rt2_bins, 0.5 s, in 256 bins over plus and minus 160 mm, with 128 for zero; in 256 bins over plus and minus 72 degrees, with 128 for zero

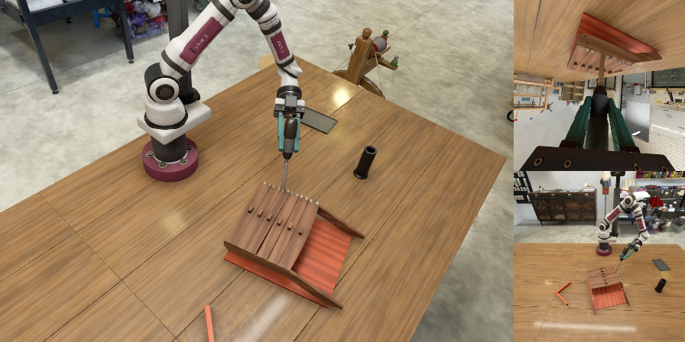R 326 139 194, 60 -72 -36, 77 64 0, 29. Camera 682 -484 829, -41 56 -72, 75 65 8

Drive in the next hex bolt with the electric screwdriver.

0 136 121 140 134 133 128 255
